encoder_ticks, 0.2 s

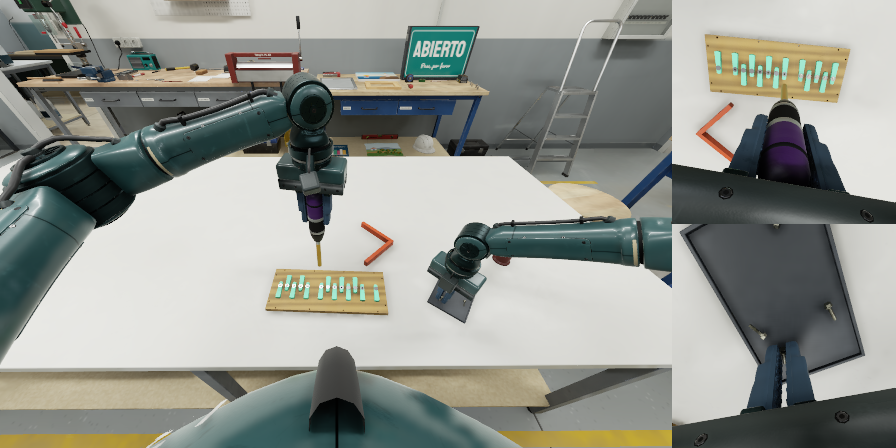R joints 90 50 -124 98 85 -56 -83, 439 -279 15, 0 0 -100, -74 -67 0, 6. L joints 90 19 -77 91 89 -103 62, 466 40 267, 3 0 -100, 17 99 1, 32. Torso joints 389. Base. Head 0 42. Camera 113 0 563, 74 0 -67, 0 -100 0
3068,2614,640,3158,3011,1407,1108,6,3072,2267,1169,3081,3063,881,2748,32,389,0,0,2048,2050,2526

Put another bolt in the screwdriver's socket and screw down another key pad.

3068,2614,640,3158,3011,1407,1108,21,3073,2266,1170,3081,3064,881,2748,0,389,0,0,2048,2050,2526
